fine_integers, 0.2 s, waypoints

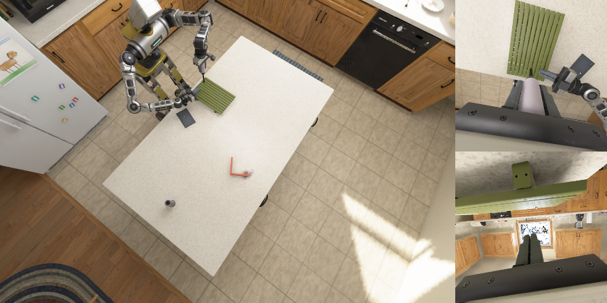R 442 -25 104, 21 96 -18, -97 19 -14, 2. L 462 25 291, 0 -1 -100, -8 -100 1, 34. Base. Camera 1065 -690 1364, -13 27 -95, 85 53 4
44169,-2484,10372,-12484,13478,8758,166,46213,2509,29114,31341,-1181,-45,3379,0,0,0

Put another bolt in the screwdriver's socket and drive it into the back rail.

44574,-437,10177,-10940,13877,9879,0,46119,2529,27914,31351,-1184,-89,2380,-4,1,2
